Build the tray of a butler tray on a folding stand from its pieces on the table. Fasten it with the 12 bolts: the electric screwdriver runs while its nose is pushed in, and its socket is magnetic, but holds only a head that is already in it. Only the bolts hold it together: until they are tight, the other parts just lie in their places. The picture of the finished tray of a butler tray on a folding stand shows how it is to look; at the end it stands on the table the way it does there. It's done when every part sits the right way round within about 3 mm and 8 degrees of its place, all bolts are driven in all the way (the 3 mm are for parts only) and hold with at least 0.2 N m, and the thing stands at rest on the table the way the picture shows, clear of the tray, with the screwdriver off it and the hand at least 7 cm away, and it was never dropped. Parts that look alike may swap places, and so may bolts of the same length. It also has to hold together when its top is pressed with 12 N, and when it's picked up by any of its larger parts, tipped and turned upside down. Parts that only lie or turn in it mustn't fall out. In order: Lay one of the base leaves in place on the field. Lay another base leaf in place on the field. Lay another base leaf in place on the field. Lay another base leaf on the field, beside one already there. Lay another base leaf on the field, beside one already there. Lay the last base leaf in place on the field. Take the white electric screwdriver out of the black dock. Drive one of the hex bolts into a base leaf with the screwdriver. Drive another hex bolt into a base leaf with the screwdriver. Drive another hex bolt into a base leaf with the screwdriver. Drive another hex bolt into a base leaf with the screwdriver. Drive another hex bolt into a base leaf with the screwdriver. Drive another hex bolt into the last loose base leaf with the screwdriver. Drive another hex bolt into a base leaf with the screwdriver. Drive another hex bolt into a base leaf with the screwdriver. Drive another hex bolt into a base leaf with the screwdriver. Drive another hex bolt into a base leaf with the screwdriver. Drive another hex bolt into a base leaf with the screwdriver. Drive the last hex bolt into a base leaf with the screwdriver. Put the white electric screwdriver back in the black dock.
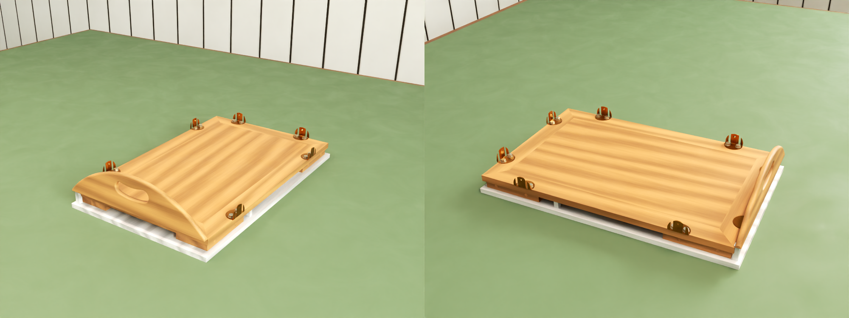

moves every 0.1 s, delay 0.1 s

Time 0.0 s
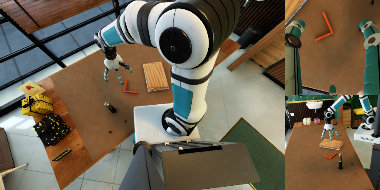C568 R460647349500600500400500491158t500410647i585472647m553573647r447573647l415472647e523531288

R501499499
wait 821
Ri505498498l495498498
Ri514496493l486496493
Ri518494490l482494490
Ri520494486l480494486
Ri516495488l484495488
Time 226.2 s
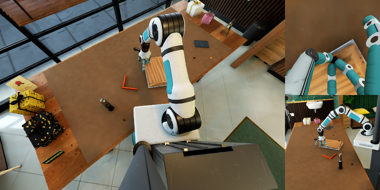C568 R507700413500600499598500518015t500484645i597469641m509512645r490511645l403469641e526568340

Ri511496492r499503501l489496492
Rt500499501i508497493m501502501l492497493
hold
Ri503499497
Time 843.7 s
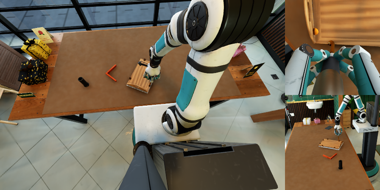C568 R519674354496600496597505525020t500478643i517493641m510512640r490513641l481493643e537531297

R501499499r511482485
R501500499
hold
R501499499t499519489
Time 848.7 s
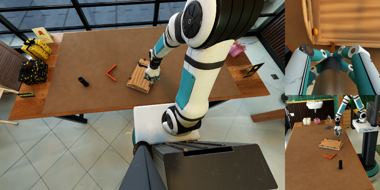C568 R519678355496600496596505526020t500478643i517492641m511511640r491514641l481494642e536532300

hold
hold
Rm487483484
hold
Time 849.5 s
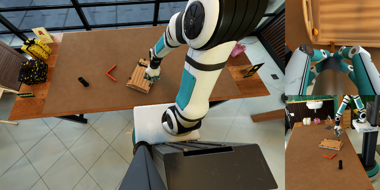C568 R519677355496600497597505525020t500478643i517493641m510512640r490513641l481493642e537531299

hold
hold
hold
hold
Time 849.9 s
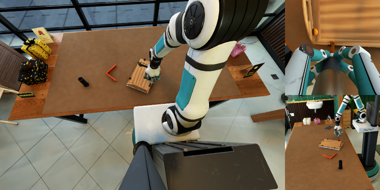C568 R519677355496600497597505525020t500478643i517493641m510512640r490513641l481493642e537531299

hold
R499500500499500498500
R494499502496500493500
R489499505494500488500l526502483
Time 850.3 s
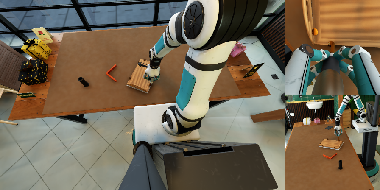C568 R518677355498600495597503525020t500478643i517493641m510512640r490513641l481493642e535532300

R485500506494500485500
R485501506494500485500
R486501505494500485500
R487502505494500485500
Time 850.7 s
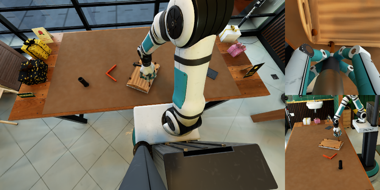C568 R513677357519597486595485526020t500478643i517493641m510512640r490513641l481493642e526538308

R486503505494500485500
R489502504495501487500
R495500502497500493500
R500497500
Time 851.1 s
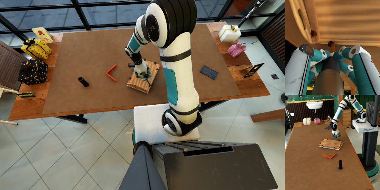C568 R508678359538590478591468528020t500478643i517493641m510512640r490513641l481493642e517545315

R502495499
R500493499
R497488501
R496487502
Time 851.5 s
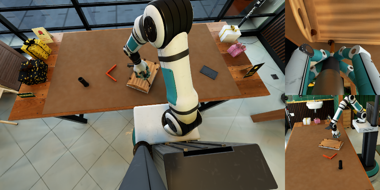C568 R508676359539589478590468528020t500478643i517493641m510512640r490513641l481493642e518544314

R498492501
hold
hold
hold
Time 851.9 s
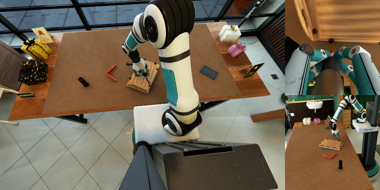C568 R507674360539590478590468528020t500478643i517493641m510512640r489513641l481493642e518543313

hold
hold
hold
hold
hold
hold
hold
Rl525503483
hold
hold
Ri477507484
hold
hold
hold
hold
hold
Rr510482487
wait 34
Rm487483485
R507495501501503501500
R516489503503507501500
R530487507504513502500
R544489510504520502500
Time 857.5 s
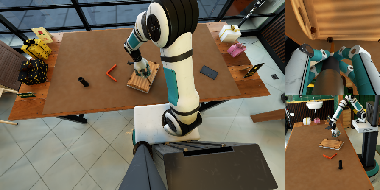C568 R511672361536591478593468520020t500478643i517493641m509512640r489513641l481493642e523541312

R551493513504525501500
R552495514505526501500
R551495514505526501500
R552495512505526500500l525504484
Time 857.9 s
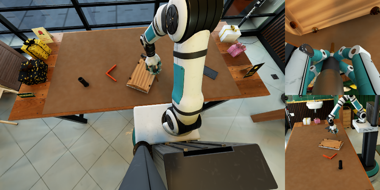C568 R535669368523593472593471478020t500478643i517493641m509512640r489513641l481493642e535539314

R553496512505525500500
R553496512506525500500i477506484
R554496511506525500500
R554495509506525499500
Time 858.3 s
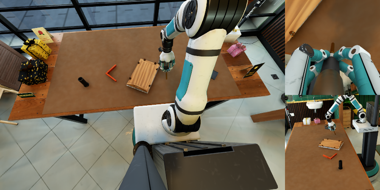C568 R555668372513595472580474446020t500478643i517493641m509512640r489513641l481493643e547539315

R554495508506525499500
R554496507506524499500
R555498507506523499500
R556498508506523498500
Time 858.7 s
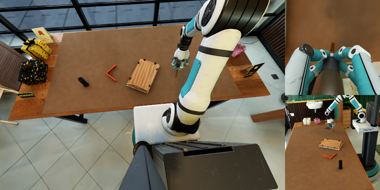C568 R578667376503597477554479418020t500478643i517493641m509512640r489513641l481493643e558541315

R554498508506523498500
R552498508507523498500l525504483
R551499506507522498500
R551499504507522498500m488483484
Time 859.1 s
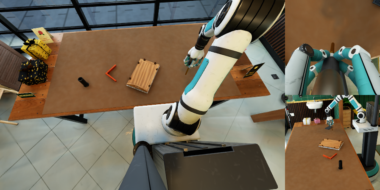C568 R604667380499599487517488402020t500478643i517493641m509512640r489513641l481493643e569544315

R551499504507522498500
R551498504507521497500
R551498504507520497500
R551499504507519498500
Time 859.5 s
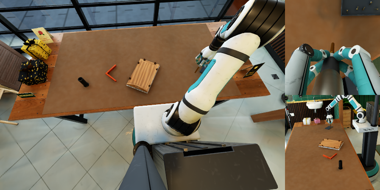C568 R627668383499600498485498401020t500478643i517493641m509512640r489513641l481493643e578548315

R548503505507518498500
R544506505506516498500
R534509505504512499500
R523511504502508499500
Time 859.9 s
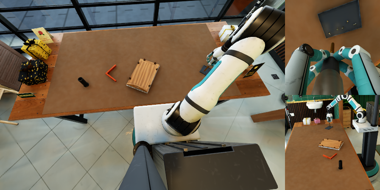C568 R645670385501600505463505407020t500478643i517493641m509512640r489513641l481493643e588555316

R513512502501504499500
R504511500500501500500
R500507499
hold
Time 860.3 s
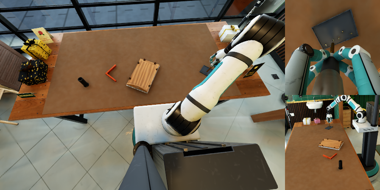C568 R649676386501600505458505409020t500478643i517493641m509512640r489513641l481493643e591559318

hold
R499498498
hold
hold
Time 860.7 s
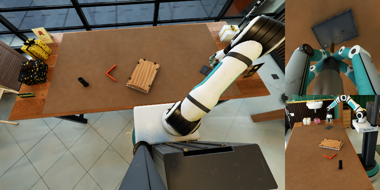C568 R650677386501600506458506409020t500478643i517493641m509512640r489513641l481493643e591559318

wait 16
Rr511483487
hold
hold
hold
hold
hold
hold
hold
hold
hold
hold
hold
hold
hold
hold
Rm488482484
hold
R501501500
R503504501
R503505501
R501504500
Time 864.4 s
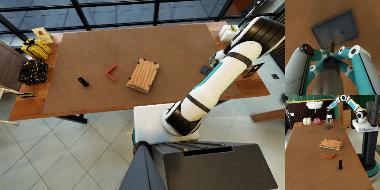C568 R651678386501600506458505409020t500478643i517493641m510512640r490513641l481493643e592561319

R499503499
R499502498
R499501499
R499501499
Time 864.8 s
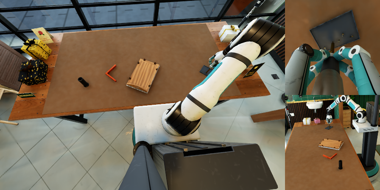C568 R651680386501600506458506409020t500478643i517493641m510512640r490513641l481493643e593562319

hold
R499499500500499500500t499519488
R500499504500491500500
R501499508500482500500t499519488
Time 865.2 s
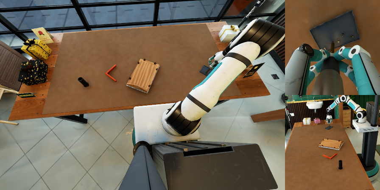C568 R651681387501600506460505408020t500478643i517493641m510512640r490513641l481493643e593563320

R502499510500478500500t499519488
R501498511500477500500t499519488
R501498511501477500500t499519488
R501499511501477500500l525505483
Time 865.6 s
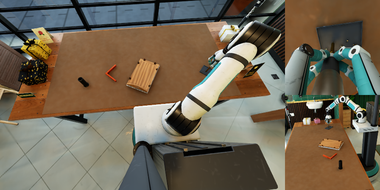C568 R652681392499600505493505400020t500478643i517493641m510512640r490513641l481493643e594567323

R500499511500477500500
R500499511500476500500t499519488
R501499511501477500500t499519488l525504483
R502499511501477500500t499519488
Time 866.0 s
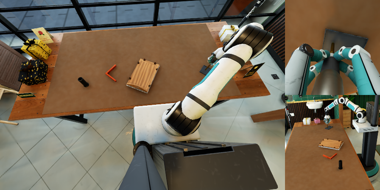C568 R652681397497600505528505404020t500478643i517493641m510512640r490513641l481493643e595572325

R502498511500477500500t499519488
R501498511500477500500t499519488
R501498511501477500500t499519488
R501498511501478500500t499519488
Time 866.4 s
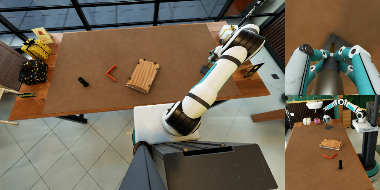C568 R653681403495600503563506423020t500478643i517493641m510512640r490513641l481493643e596578328

R500498509500486500500t499519488
R498498507500495500500t499519488
R498498505t499519488
R499497503t499519488
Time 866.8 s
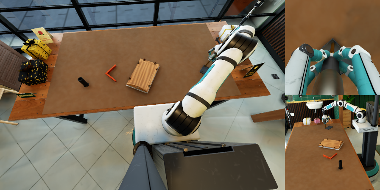C568 R653681406494600502573506431020t500478643i517493641m510512640r490513641l481493643e596582330

Rt499519488
R499497500t499519488
R499496499t499519488
R499494499t499519488
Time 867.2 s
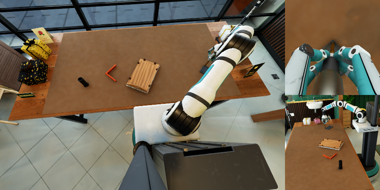C568 R653680407494600503572506431020t500478643i517493641m510512640r490513641l481493643e596582330

R499492498t499519488
R500491497501500500500t499519488
R505494492505500505500t499519488
R511498486510500511500t499519488
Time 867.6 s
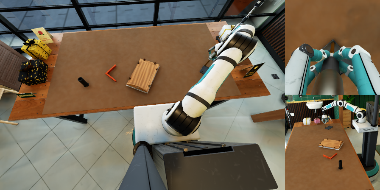C568 R654678406491599506572510432020t500478643i517493641m510512640r490513641l481493643e598580329

R514502481514500513500t499519488
R512505479516500513500t499519488
R510506478517501513500t499519488
R509507478518503512500t499519488
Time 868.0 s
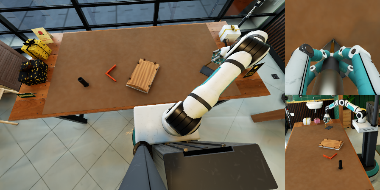C568 R658680399475594525568535436020t500478643i517493641m510512640r490513641l481493643e606580320

R508509477519504511500t499519488
R506510477519505510500t499519488
R504510477519507508500t499519488
R501511479518508507500t499519488
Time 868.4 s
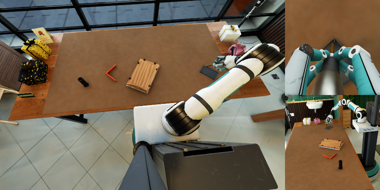C568 R661685390464575555555565447020t500478643i517493641m510512640r490513641l481493643e613580310

R498511480517509506500t499519488
R496511481516510504500t499519488
R493510483515511502500t499519488
R490510486514512501500t499519488
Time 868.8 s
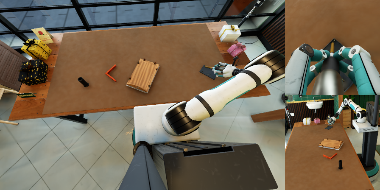C568 R661689384468559574544578457020t500478643i517493641m510512640r490513641l481493643e617580303

R488509488512513500500t499519488
R487508489510513498500t499519488
R491504492506508498500t499519488l526504483
Rt499519488
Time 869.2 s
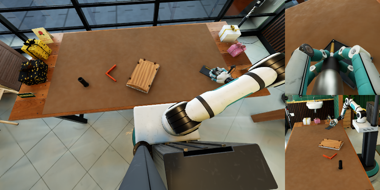C568 R656693379484545588538585463020t500478643i517493641m510512640r490513641l481493643e617578301

Rt499519488
Rt499519488
Rt499519488r510482487
Rt499519488
Rt499519488
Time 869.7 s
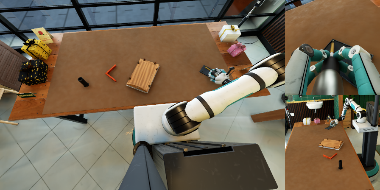C568 R656693379484545588538585463020t500478643i517493641m510512640r489513641l481493643e617578301

Rt499519488
Rt499519488
Rt499519488
Rt499519488
Rt499519488
Rt499519488
Rt499519488
Rt499519488
Rt499519488
Rt499519488
Rt499519488
Rt499519488
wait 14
R501499500500499500500
R505500503499495499500t499519489r511483487
R508500506499491499500t499519488
R508500508500490499500t499519488
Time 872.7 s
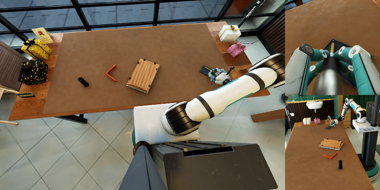C568 R658694380480546587540584465020t500478643i517493641m510512640r490513641l481493643e619582302

R506501507500493500500t499519488m488483484
R502500505500497500500t499519488
R499499503t499519488
Rt499519488
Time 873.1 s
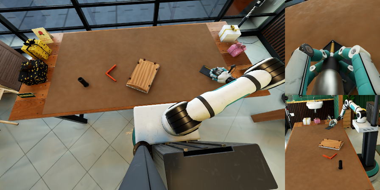C568 R659695383472546585543585468020t500478643i517493641m509512640r490513641l481493643e620586303

Rt499519488
Rt499519488
Rt499519488
Rt499519488
Rt499519488
Rt499519488
Rt499519488
Rt499519488
Rt499519488
Rt499519488
Rt499519489
Rt499519489
Rt499519488l526504482
Rt499519488
Rt499519488
Rt499519488
R499500501t499519488
R499501502t499519488
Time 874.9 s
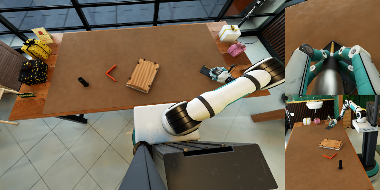C568 R659695383473546585543585468020t500478643i517493641m509512640r490513641l481493643e620586303

R498500502t499519488i477507484
R498500502t499519488
Rt499519488
R499500501499500501500t499519489
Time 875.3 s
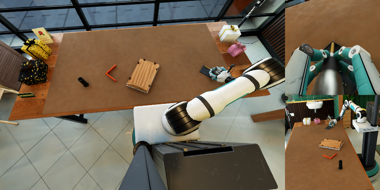C568 R659695385473545585543585469020t500478643i517493641m509512640r490513641l481493642e620587304

R499500501497505508500t499519489
R499500500494510516500t499519489
R498500500493512520500t499519489
R498500500493513521500t499519488
